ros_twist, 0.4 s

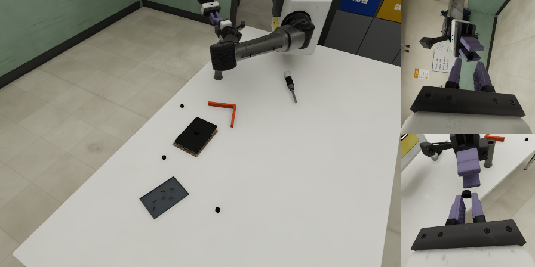R 406 -115 167, -38 82 -43, 90 43 0, 17. L 390 -58 177, 42 -91 1, 0 0 -100, 28. Base. Camera 418 1364 865, 3 -67 -74, -100 -5 0

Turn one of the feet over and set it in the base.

right_twist: {linear: {x: 0.000, y: 0.000, z: 0.000}, angular: {x: 0.00, y: 0.00, z: 0.00}}
right_gripper: {position: 0.000}
left_twist: {linear: {x: 0.001, y: -0.003, z: -0.001}, angular: {x: 0.00, y: 0.00, z: 0.00}}
left_gripper: {position: 0.028}
cmd_vel: {linear: {x: 0.000, y: 0.000}, angular: {z: 0.000}}
